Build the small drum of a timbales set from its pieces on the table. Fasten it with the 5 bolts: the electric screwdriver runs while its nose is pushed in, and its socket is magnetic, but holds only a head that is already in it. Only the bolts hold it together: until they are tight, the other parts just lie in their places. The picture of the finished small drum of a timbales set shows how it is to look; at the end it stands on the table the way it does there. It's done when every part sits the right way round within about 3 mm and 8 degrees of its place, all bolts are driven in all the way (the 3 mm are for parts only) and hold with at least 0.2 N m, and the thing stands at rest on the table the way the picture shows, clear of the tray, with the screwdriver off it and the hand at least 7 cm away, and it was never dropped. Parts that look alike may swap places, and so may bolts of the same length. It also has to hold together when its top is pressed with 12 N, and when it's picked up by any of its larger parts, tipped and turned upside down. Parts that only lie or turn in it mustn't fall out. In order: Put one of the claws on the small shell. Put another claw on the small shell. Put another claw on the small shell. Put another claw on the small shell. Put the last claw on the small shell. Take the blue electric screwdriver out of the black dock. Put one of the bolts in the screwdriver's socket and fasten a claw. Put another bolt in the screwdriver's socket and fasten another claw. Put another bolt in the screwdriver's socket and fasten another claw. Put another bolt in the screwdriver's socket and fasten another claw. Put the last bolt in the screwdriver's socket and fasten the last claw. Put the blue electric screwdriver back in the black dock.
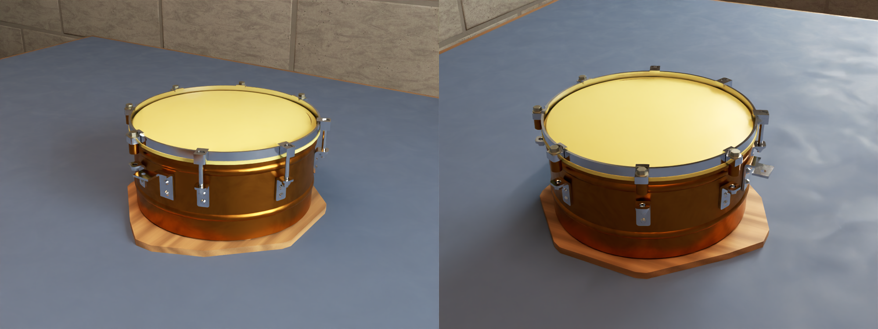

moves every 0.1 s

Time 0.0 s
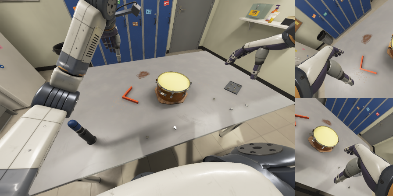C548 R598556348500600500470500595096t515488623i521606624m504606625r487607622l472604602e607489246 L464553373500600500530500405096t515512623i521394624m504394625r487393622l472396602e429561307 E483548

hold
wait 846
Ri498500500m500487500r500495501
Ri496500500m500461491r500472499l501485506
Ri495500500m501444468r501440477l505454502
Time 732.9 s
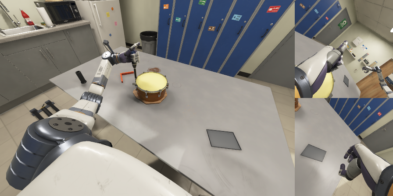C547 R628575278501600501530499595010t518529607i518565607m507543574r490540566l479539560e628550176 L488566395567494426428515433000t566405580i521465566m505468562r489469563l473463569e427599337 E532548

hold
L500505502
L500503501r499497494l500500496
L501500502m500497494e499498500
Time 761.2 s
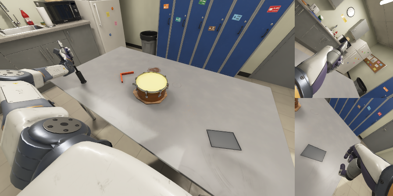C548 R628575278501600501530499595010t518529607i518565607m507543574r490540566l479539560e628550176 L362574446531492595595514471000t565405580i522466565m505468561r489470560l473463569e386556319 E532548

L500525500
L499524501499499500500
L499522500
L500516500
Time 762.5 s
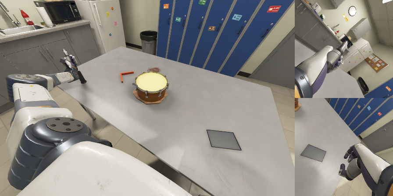C548 R628575278501600501530499595010t518529607i518565607m507543574r490540566l479539560e628550175 L362587446530492595595514471000t565405580i522466565m505468561r489470560l473463569e390563323 E532548

L500504499
L501505500
L501505500
L501505499
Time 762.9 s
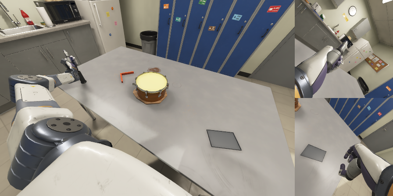C548 R628575278501600501530499595010t518529607i518565607m507543574r490540566l479539560e628550175 L362589446530492595595514471000t565405580i522466565m505468561r489470560l473463569e390564324 E532548

L501505499
L501505500
L500505500
L500505500
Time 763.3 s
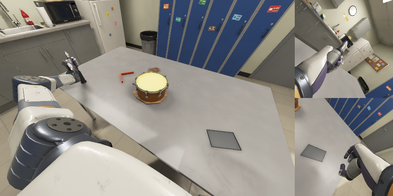C548 R628575278501600501530499595010t518529607i518565607m507543574r490540566l479539560e628550175 L362591446530492595595514471000t565405580i522466565m505468561r489470560l473463569e391565324 E532548

L500505499
L500505499
L500505499
L500499500
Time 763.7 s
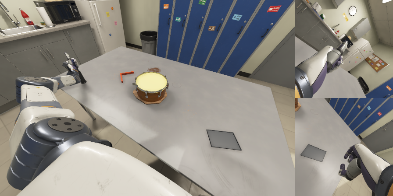C548 R628575278501600501530499595010t518529607i518565607m507543574r490540566l479539560e628550176 L362593446530492595595515471000t565405580i522466565m505468561r489470560l473463569e391567325 E532548

hold
hold
Lr500497495
hold
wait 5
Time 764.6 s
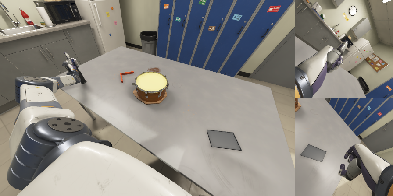C548 R628575278501600501530499595010t518529607i518565607m507543574r490540566l479539560e628550175 L362593446530492595595514471000t565405580i522466565m505468560r489470560l473463569e391566325 E532548

L500500499500500499500i500499500m500497499r500497499l499499499
Li500490517m500491521r500491520l499491509
Li500469535m500470542r499470539l497480518
Li501461533m500454542r498458539l495472518
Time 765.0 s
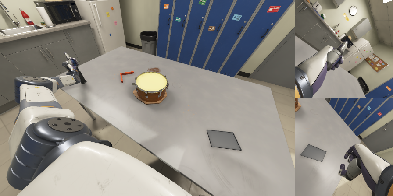C548 R628575278501600501530499595010t518529607i518565607m507543574r490540566l479539560e628550176 L362593446530492595595513471000t565405580i522447594m505451594r489453592l471450584e391566325 E532548

Li501465520m500460524r498464521l497480510
Lm500478509r499481507l499490504
Lm500489504r499491502l500495501
Li500498500m500495502
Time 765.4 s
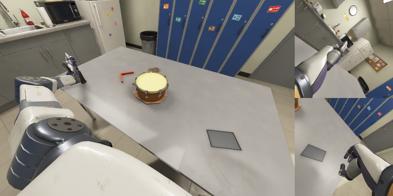C548 R628575278501600501530499595010t518529607i518565607m507543574r490540566l479539560e628550176 L362593446530492595595513471000t564405580i523420605m505417611r487424605l469433591e391566325 E532548

Lr500497501
hold
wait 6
L499500500
L495499498
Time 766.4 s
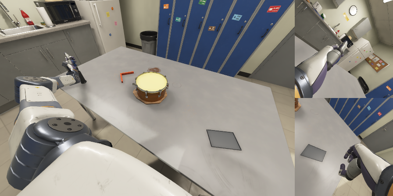C548 R628575278501600501530499595010t518529607i518565607m507543574r490540566l479539560e628550176 L361593446530492595595513471000t564405580i523420605m505416611r487422606l469432591e391566325 E532548

L492498495
L491498491
L493498488
L494499486
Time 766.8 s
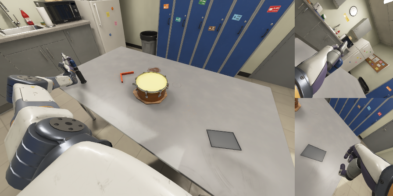C548 R628575278501600501530499595010t518529607i518565607m507543574r490540566l479539560e628550176 L358592442530492595595513471000t564405580i523420605m505416611r487422606l469432591e389564323 E532548

L495499485
L495499482
L493499479
L492499475
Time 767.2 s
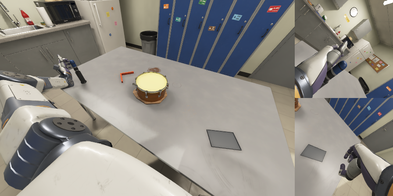C548 R628575278501600501530499595010t518529607i518565607m507543574r490540566l479539560e628550176 L355592434530492595595513471000t564405580i523420605m505416611r487422606l469432591e385557318 E532548

L491496473
L491491472
L492488474
L493488478
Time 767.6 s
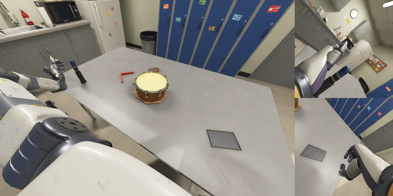C548 R628575278501600501530499595010t518529607i518565607m507543574r490540566l479539560e628550176 L352588422530492595595513472000t564405580i523420605m505416611r487422606l469432591e382547313 E532548

L496492486
L498497494
hold
hold
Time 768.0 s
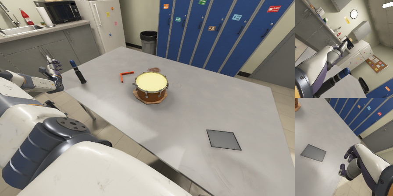C548 R628575278501600501530499595010t518529607i518565607m507543574r490540566l479539560e628550176 L351586419530492595595513471000t564405580i523420605m505416611r487422606l469432591e381543311 E532548

hold
hold
hold
hold
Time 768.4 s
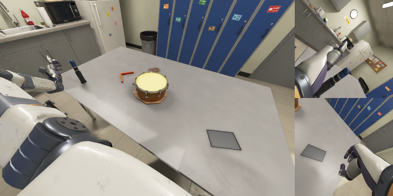C548 R628575278501600501530499595010t518529607i518565607m507543574r490540566l479539560e628550176 L351586419530492595595513471000t564405580i523420605m505416611r487422606l469432591e381543311 E532548

hold
hold
hold
hold
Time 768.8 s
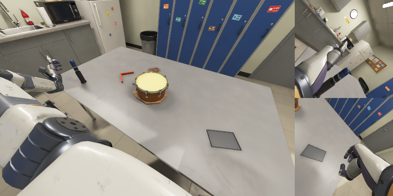C548 R628575278501600501530499595010t518529607i518565607m507543574r490540566l479539560e628550176 L351586419530492595595513471000t564405580i523420605m505416611r487422606l469432591e381543311 E532548

done
